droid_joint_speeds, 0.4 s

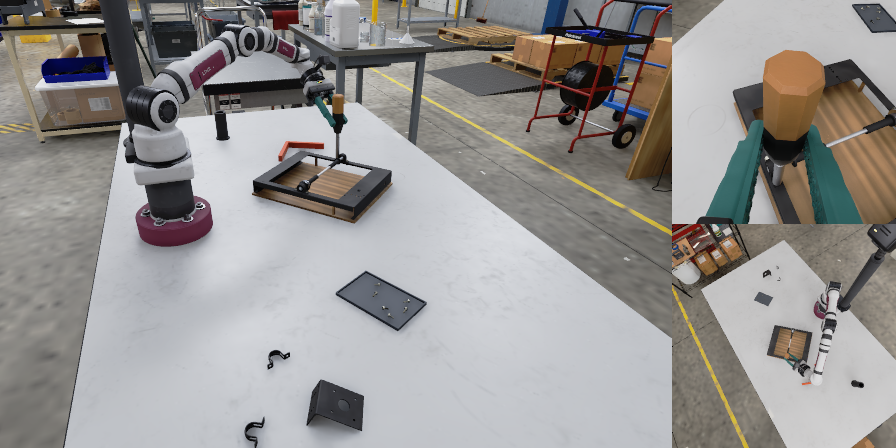R joints -42 66 48 -88 118 -96, 471 175 164, 23 -79 -56, -96 -27 0, 30. Camera 53 -998 575, 29 81 -52, 94 -33 1

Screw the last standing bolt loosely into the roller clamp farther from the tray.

[0.00, 0.01, 0.01, 0.01, -0.02, 0.03, 1.00]
